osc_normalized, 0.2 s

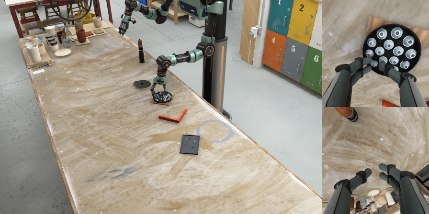R 503 -359 256, 36 -10 -93, 74 64 22, 16, tips 0 -17 146, 12 16 147, -12 16 147. L 538 293 40, 21 -2 -98, -80 57 -19, 15, tips 0 16 145, 12 -16 146, -12 -16 146. Base. Camera 1229 1829 1108, -34 -75 -57, -89 45 -6

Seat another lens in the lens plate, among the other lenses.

[-0.002, 0.002, 0.002, 0.000, 0.000, 0.000, 0.73, 0.000, 0.000, 0.000, 0.000, 0.000, 0.000, 0.000, 0.000, 0.000, 0.006, -0.009, -0.001, 0.000, 0.000, 0.000, 0.69, 0.000, 0.000, 0.000, 0.000, 0.000, 0.000, 0.000, 0.000, 0.000, 0.000, 0.000, 0.000]
